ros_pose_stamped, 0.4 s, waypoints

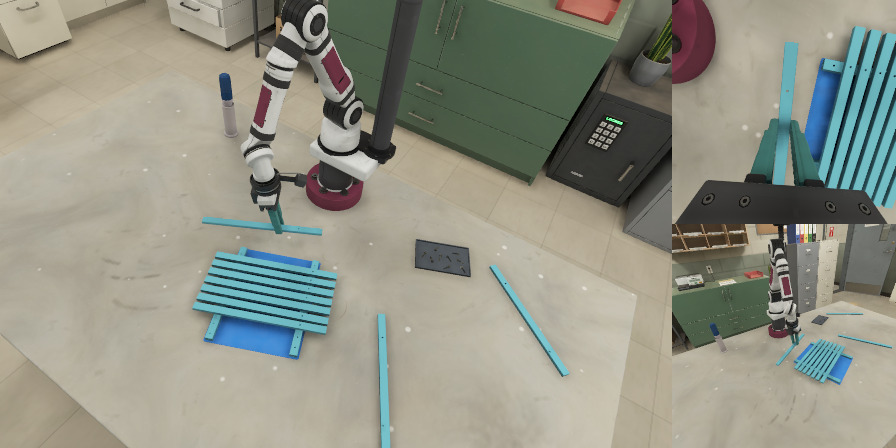R 253 -11 64, -9 15 -98, 88 48 -1, 17. Camera 809 435 902, -59 -30 -75, -54 84 9
pose: {position: {x: 0.2525, y: -0.0110, z: 0.0642}, orientation: {x: -0.507, y: -0.857, z: -0.042, w: 0.080}}
gripper: {position: 0.0165}

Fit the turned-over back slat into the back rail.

pose: {position: {x: 0.2813, y: 0.0551, z: 0.0642}, orientation: {x: -0.499, y: -0.862, z: -0.045, w: 0.074}}
gripper: {position: 0.0003}
